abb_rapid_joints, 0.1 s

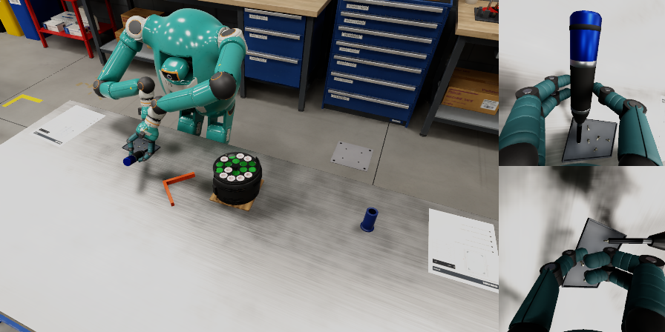R joints 47 34 -58 133 30 -104 66, 329 -58 38, 31 10 -95, 90 30 33, 0, tips 0 0 145, 12 11 108, -12 11 109. L joints 96 45 -98 113 -141 52 34, 500 6 83, 52 -31 -80, 8 -91 40, 28, tips 0 23 145, 12 -22 146, -12 -22 146. Torso joints 460. Base. Camera 1305 875 1007, -68 -31 -67, -41 91 -1
T_ROB_R: MoveAbsJ [47.0,33.9,-57.7,133.1,30.5,-104.0,65.7], vmax, fine, tool0;
T_ROB_R: g_MoveTo 0.0;
T_ROB_R: Set_thumb [0.0,0.1,145.2];
T_ROB_R: Set_index [11.5,11.0,108.2];
T_ROB_R: Set_middle [-11.5,10.7,108.6];
T_ROB_L: MoveAbsJ [96.0,44.8,-98.2,112.8,-141.5,52.5,34.0], vmax, fine, tool0;
T_ROB_L: g_MoveTo 28.3;
T_ROB_L: Set_thumb [0.0,22.9,145.4];
T_ROB_L: Set_index [11.5,-22.5,145.8];
T_ROB_L: Set_middle [-11.5,-22.5,146.0];
Set_torso [460.4];
Set_base [0.0,0.0,0.0];

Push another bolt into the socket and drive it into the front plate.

T_ROB_R: MoveAbsJ [46.5,34.0,-58.1,133.3,30.2,-103.9,65.8], vmax, fine, tool0;
T_ROB_R: Set_thumb [0.0,0.4,145.1];
T_ROB_R: Set_index [11.5,11.6,108.6];
T_ROB_R: Set_middle [-11.5,10.5,108.9];
T_ROB_L: MoveAbsJ [102.2,37.8,-99.8,106.7,-127.6,61.4,30.8], vmax, fine, tool0;
T_ROB_L: g_MoveTo 13.4;
T_ROB_L: Set_thumb [0.0,-1.0,135.6];
T_ROB_L: Set_index [11.5,-2.8,138.2];
T_ROB_L: Set_middle [-11.5,-4.3,139.5];
Set_torso [461.7];
Set_base [0.0,0.2,0.0];
